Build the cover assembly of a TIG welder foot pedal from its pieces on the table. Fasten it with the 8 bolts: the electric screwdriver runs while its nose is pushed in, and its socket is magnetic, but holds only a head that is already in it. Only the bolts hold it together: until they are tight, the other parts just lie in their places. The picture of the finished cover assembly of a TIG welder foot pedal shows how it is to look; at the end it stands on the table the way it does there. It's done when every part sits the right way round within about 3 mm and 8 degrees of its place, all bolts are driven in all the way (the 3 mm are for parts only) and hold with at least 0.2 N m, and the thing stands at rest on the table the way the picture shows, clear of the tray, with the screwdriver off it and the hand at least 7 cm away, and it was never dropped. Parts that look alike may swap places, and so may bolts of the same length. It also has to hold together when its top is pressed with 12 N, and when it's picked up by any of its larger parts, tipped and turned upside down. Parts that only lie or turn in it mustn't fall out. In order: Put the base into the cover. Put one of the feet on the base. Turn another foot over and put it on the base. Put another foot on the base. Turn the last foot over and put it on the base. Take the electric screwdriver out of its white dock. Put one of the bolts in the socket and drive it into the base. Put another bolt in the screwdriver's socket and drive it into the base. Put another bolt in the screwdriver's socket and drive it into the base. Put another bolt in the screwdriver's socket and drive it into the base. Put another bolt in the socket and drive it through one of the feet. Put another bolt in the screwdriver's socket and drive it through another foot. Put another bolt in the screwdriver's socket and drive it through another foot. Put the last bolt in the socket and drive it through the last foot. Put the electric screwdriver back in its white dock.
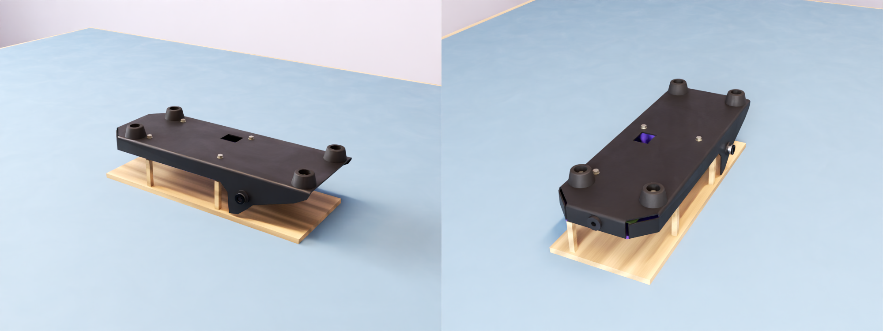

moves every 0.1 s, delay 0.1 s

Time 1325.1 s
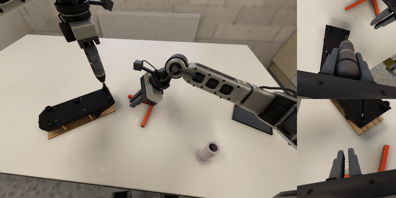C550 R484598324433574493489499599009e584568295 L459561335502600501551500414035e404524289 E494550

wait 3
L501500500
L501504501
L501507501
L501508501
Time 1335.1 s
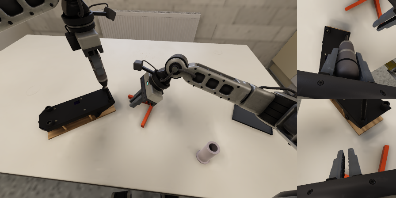C550 R484598324433574493489499599009e584568295 L459567335501600501551500414035e404527289 E494550

hold
hold
hold
hold
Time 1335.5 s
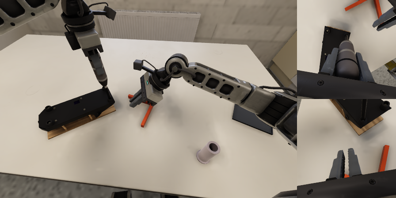C550 R484597324433574493489499599009e584568296 L459566335501600501551500414035e405529290 E494550

hold
hold
hold
hold
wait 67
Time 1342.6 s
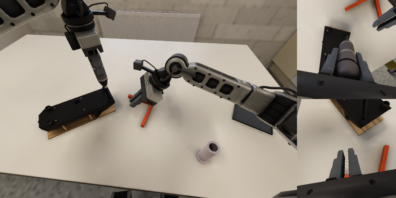C550 R484597324433574493489499599009e584568296 L459566335501600501551500414035e404529290 E494550

hold
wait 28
Re502491503
Re506481507
Re507475510
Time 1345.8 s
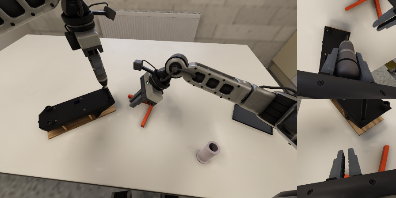C550 R483598324433574493489499599009e585565297 L459567335501600501551500414035e404529290 E494550

Re506474511
Re505473510
Re503473509
Re502473509
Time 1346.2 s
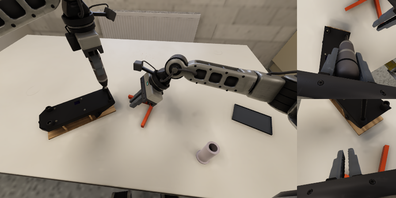C550 R483598324433574493489499599009e587554301 L459567335501600501551500414035e404529290 E494550

Re501474509
Re500480506
hold
hold
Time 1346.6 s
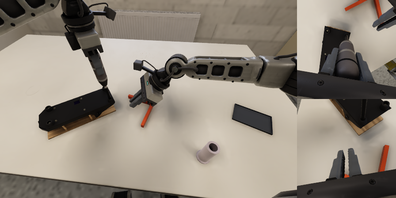C550 R484598324433574493489499599009e587545304 L459567335501600501551500414035e404529290 E494550

hold
hold
hold
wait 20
R504499493
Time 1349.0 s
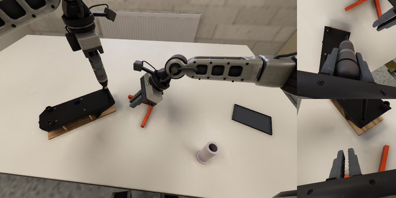C550 R483598324433574493489499599009e587546304 L459567335501600501551500414035e404529290 E494550

R508499483
R508499475500501500500
R506499472500503500500
R497499468500507500500
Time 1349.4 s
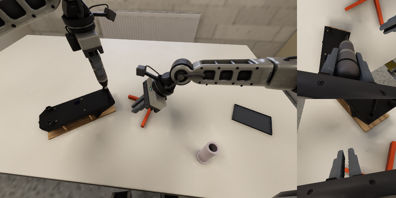C550 R486598315433574495491499600009e592545301 L459567335501600501551500414035e404529290 E494550

R485498464501510501500
R472495468501512502500
R462494476500513502500
R455493487501514503500
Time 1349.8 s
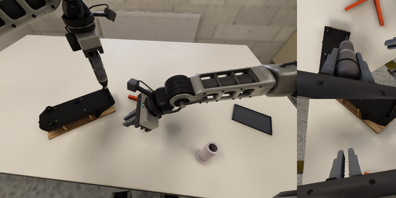C550 R476596302432573507507498600009e585550304 L459567335501600501551500414035e404529290 E494550

R452494495501514503500e450524510
R452495503501514503500
R452497509501513503500
R453499514501512503500
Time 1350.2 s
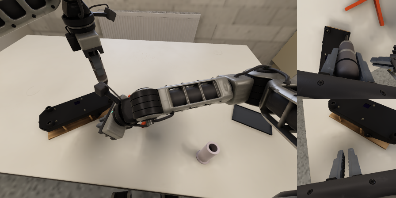C550 R453594303431569523529497596009e563559307 L459567335501600501551500414035e404529290 E494550

R453499518501512504500e453509498
R455501522501511504500
R457504525501511504500
R462506529501511504500
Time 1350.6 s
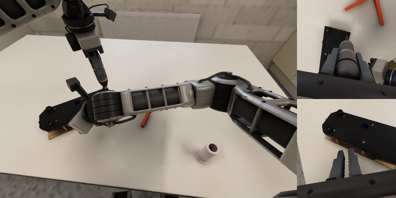C550 R436595311432566533543498590009e544563305 L459567335501600501551500414035e404529290 E494550

R467508531501510504500
R477511528501508503500
R486513523501507503500
R494514515
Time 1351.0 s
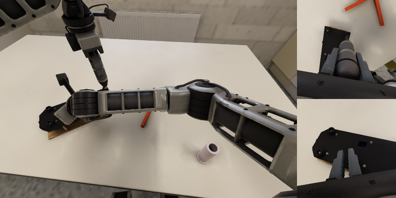C550 R425599322434562543554499584009e533565300 L459567335501600501551500414035e404529290 E494550

R499514507
R501509502
R501504501500501500500
hold
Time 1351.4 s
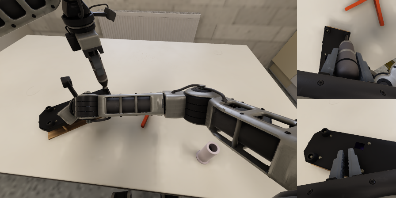C550 R425603324434561544555499583009e533567299 L459567335501600501551500414035e404529290 E494550

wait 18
R500501500
R500503500 L500501500
R500505500 L500503500
R500506500 L500504500
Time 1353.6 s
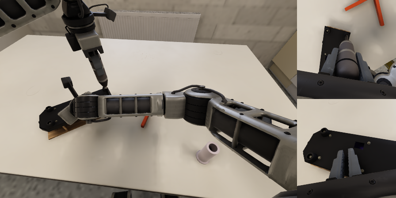C550 R425604324434561544555499583009e533568299 L459567335501600501551500414035e404529290 E494550

R500507500 L500504500
R500505500 L500504500
hold
R500502500500500500500
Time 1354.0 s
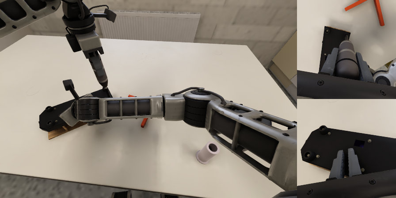C550 R424605324434561544555499583009e533568298 L459568335501600501551500414035e404529290 E494550

hold
Re501505497
R501504501 L500504501
R501505501 L500505501
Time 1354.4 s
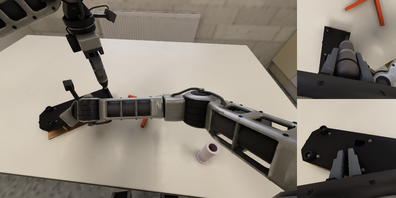C550 R424605323434561544555500583009e533570298 L459568335501600501551500414035e404529290 E494550

R501506501
R501507501
L500505500
R501508501
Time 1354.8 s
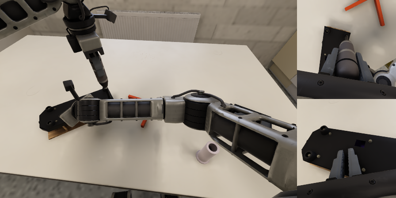C550 R424605323433560544555500584009e533570298 L459568336501600501551500414035e404530290 E494550

L500505501
L500505501
L500506501
R502509502
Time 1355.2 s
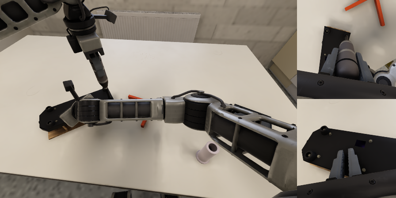C550 R424605324433560544555500584009e533570298 L459569336501600501551500414035e404530290 E494550

hold
hold
hold
L500506501
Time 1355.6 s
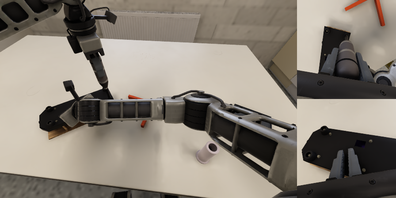C550 R424605324433559544555500584009e533570298 L459569336501600501551500414035e404530290 E494550

hold
hold
hold
L500506500
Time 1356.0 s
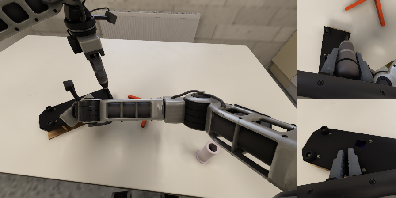C550 R424605324433559544555500584009e533570298 L459569336501600501551500414035e404530290 E494550

hold
hold
hold
hold
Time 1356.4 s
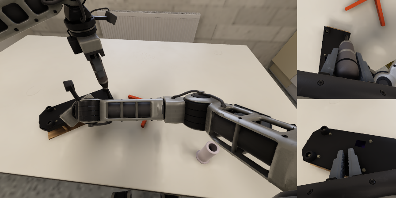C550 R424605324433559544555500584009e533570298 L459569335501600501551501414035e404530290 E494550

L500506501
hold
hold
hold
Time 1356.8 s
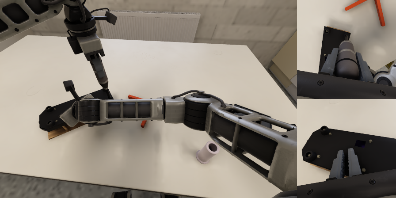C550 R424605324433559544555500584009e533570298 L459569336501600501551501414035e404530290 E494550

L500506501
hold
hold
hold
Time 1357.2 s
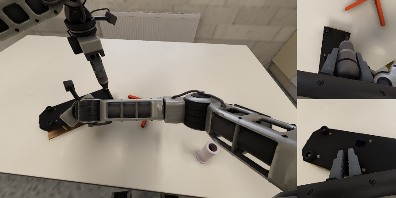C550 R424605324433559544555500584009e533570298 L459569336501600501551500414035e404530290 E494550

L500506500
hold
hold
hold
